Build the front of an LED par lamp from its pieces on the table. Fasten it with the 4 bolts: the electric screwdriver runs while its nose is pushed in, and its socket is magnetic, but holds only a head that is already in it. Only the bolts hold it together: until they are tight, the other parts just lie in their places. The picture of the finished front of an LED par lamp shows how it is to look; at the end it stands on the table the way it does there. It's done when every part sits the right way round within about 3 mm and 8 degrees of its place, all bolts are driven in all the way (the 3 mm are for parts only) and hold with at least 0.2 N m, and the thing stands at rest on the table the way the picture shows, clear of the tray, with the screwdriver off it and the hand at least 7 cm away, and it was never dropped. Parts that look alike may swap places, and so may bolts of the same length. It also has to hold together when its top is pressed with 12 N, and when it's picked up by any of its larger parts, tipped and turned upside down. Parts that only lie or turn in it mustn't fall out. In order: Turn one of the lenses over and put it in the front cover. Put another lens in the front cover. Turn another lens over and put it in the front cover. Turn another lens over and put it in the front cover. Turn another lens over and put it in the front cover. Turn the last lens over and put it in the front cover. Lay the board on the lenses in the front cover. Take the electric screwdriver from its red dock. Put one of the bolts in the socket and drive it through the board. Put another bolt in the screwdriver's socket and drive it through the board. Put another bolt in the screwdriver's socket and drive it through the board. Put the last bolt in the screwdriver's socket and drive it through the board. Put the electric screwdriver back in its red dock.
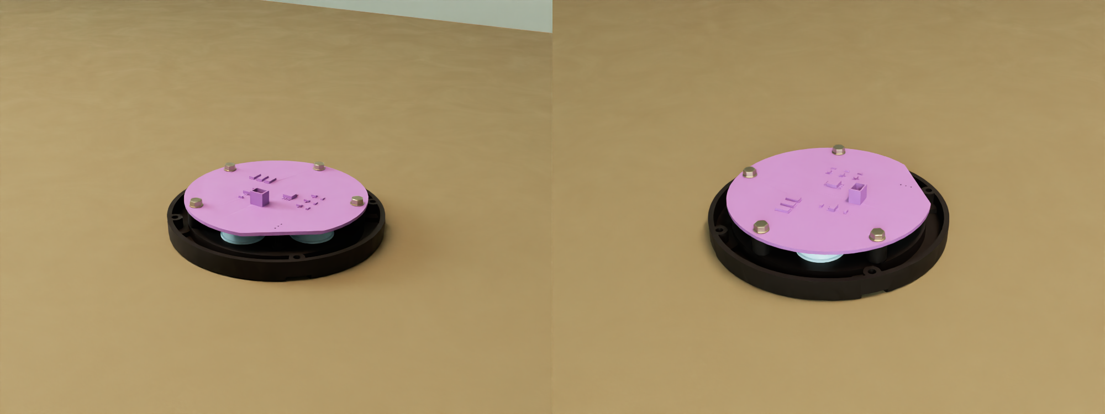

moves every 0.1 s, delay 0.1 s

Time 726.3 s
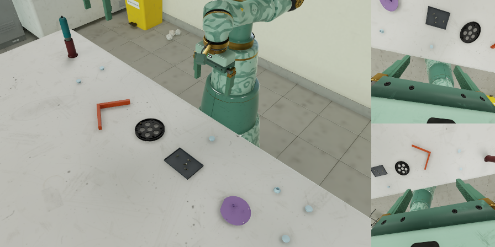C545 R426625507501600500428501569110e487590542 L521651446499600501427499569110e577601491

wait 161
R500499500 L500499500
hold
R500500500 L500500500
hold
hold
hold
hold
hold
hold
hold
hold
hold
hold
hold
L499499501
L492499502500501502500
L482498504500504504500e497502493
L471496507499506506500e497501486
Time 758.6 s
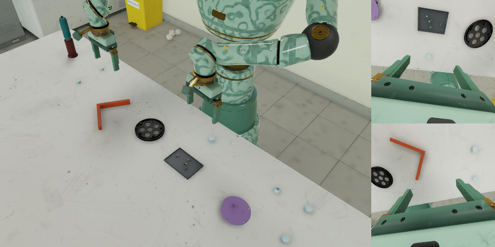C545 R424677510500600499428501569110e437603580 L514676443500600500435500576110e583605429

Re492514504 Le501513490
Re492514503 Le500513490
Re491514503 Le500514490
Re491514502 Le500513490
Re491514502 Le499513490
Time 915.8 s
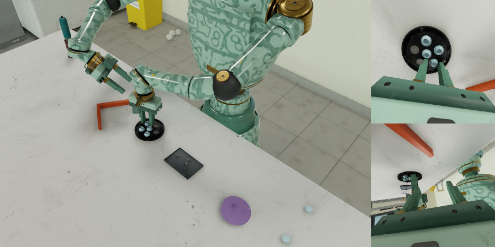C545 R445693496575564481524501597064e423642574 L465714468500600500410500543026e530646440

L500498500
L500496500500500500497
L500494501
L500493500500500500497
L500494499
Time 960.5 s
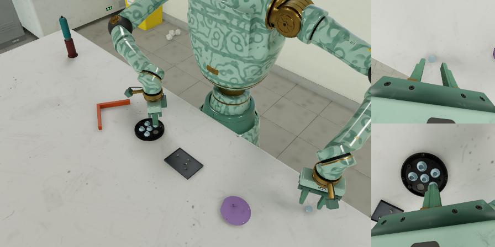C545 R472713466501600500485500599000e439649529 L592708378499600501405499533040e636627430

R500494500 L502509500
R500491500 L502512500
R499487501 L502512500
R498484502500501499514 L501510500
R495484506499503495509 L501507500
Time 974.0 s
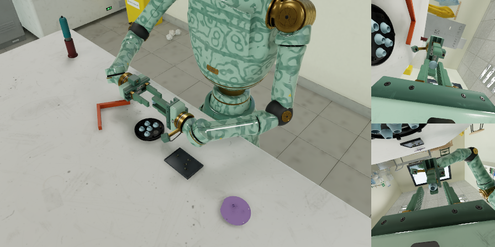C545 R474685465572500431569500572046e449677573 L473684466428499569500400498021e580686453

R500499500500500500497
hold
R501499501500500500497
hold
R500500500500500500497
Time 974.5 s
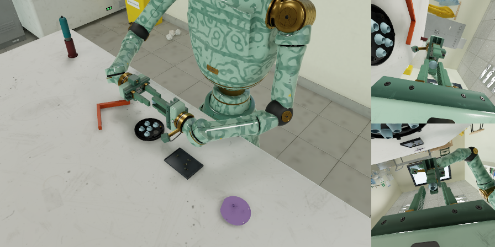C545 R474684465572500431569500572040e449677574 L473684466428499569500400498021e580686453

R500500500
R500500500500500500497
hold
R500499500500500500497
hold
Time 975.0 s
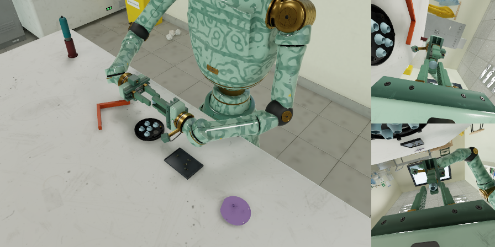C545 R474684465572500431569500572031e449677573 L473684466428499569500400498021e580686453

R501499501500500500497
R501500501
R500500500500500500497
hold
R500499500500500500497
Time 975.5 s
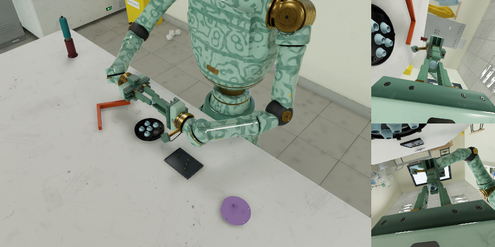C545 R474684465572500431569500572025e449677573 L473684466428499569500400498021e580686453

hold
R500500501500500500497
hold
hold
R500499500
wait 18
L501500500500500500515
L501500500500500500513
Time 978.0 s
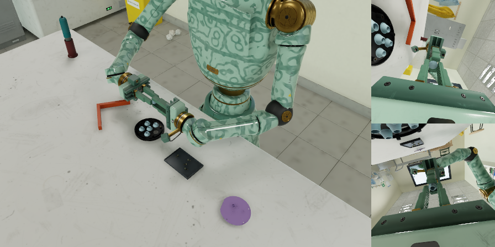C545 R474684465572500431569500572021e449677573 L473684466428498569500400498032e580686453

hold
hold
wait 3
R500500501 L503499497
R499500502 L508499493
R497500504500500501500 L515500486499500499500
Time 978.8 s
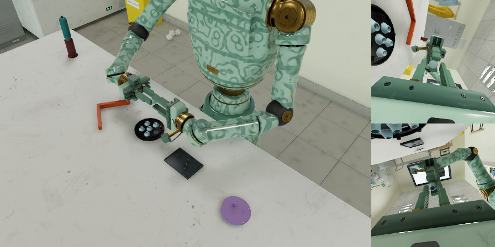C545 R474684465572500431569500572021e449677574 L474684465428499569500400498034e581685453

R496501504500500503500 L521501479498500498505
R496503503501500507500 L527503471496500495500
R498505501502499512500 L530505465494500491508
R500508498503498518500 L531508461490500487500
R502512495504497524500 L531511460487500484510
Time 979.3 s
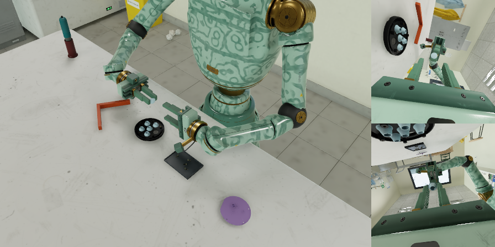C545 R472686466572511432568507573021e445674574 L487686450428511568490401506047e593678442

R502513494505496528500 L530512458486500481500
R503513494506495529500 L530512457485499479509e515472472
R503513494506493529500 L530512456484499479500
R502513494507491529500 L531512456484498479509
R501512494508490528500 L532511456484498479500
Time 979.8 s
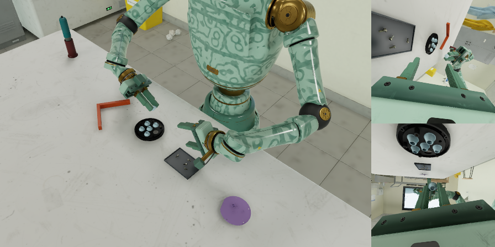C545 R473694463560556444547532582021e436665566 L504693425441557557453418533075e601663427

R501512495508489528500 L532511456484498480509
R501512496509488527500e498485465 L531510456484498480500
R501512495510487526500 L532510455484498480510
R501511495511486525500 L532509455483498480500
R500511496512485524500 L533509455483497480509
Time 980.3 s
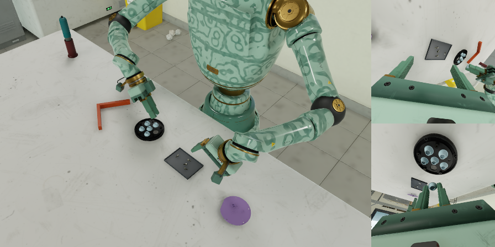C545 R473700460538586465514532594021e434656546 L519699404463586536429449549094e602651420

R500509496513484523500 L532508456483497480500
R500509496513484521500 L531507458483497481507
R500510497512486518500 L526505463485498484500
R500512498511488515500 L521504471488498487500
R500513498508492511500 L514503481492499491500
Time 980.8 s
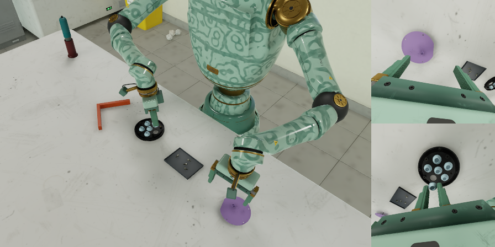C545 R473706458508599493479508597021e441648526 L534703382493599507417490554110e599646417

R500512499505495506500 L509502489495500495500
R501509500 L504500495
R501506501500499501500
R501503501
hold
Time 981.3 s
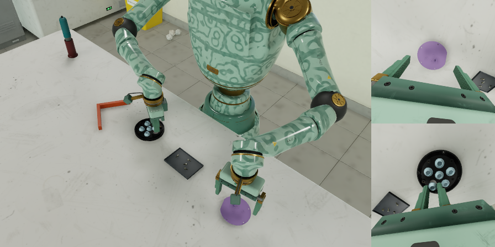C545 R473711457500600500472500596021e444649523 L538704377499600501416499554110e598646417

R500500500
hold
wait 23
R501502500500501500500
R501504500500502500500
R500507501500502500500
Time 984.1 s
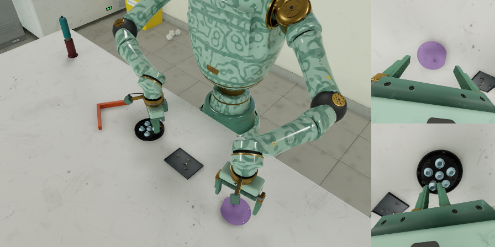C545 R473712457500600500473500596021e445649523 L537704377499600501416499554110e598646417

R500507501500502500500
R500505501
R500503500
hold
hold
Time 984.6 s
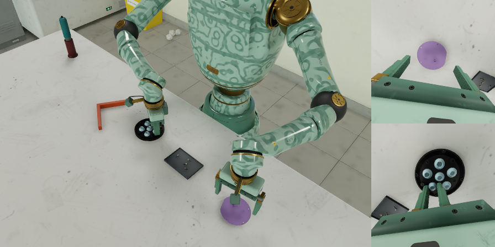C545 R473715457500600500475500597021e445650523 L537704377499600501416499554110e598646417

hold
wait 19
R500500501500500500503
hold
R501498501
R501496500
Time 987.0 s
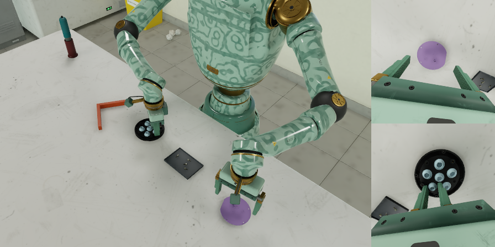C545 R473715457500600500475500597024e445650523 L537704377499600501416499554110e598646417

R500493500500500500497
R500492500
R499493500500500500497
R498496500
R498498500500500500497
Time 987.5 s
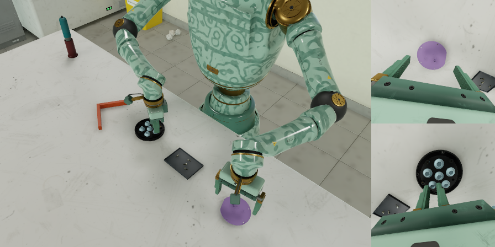C545 R473712457500600500475500597018e444649523 L537704377499600501416499554110e598646417

R499499500
hold
R500499500500500500497
hold
R500499500500500500497
